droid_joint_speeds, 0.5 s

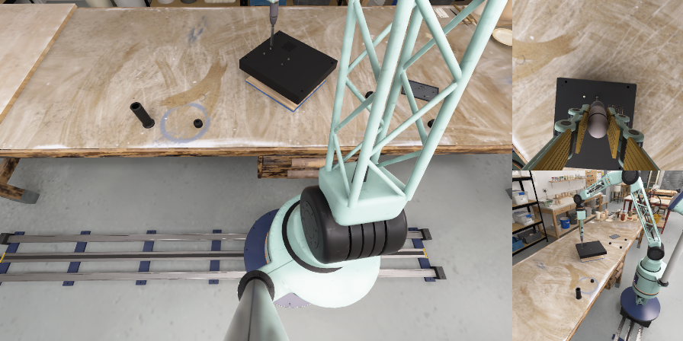R joints 18 26 95 -1 60 -37, 746 -234 305, 1 -1 -100, 33 -94 1, 31. Torso joints 6. Base. Head -26 65. Camera 35 183 653, 38 -19 -91, -44 -90 0

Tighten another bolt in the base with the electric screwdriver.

[0.00, 0.01, 0.00, 0.00, -0.01, 0.00, 1.00, 0.000, 0.000, 0.000, 0.000, 0.00, 0.00]
